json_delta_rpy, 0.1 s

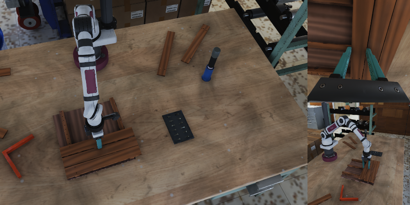R 467 -75 49, 0 0 -100, 100 3 0, 41. Camera 1003 -117 1210, -47 24 -85, 32 94 8

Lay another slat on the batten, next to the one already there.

{"arm": {"grip": 0.70}}
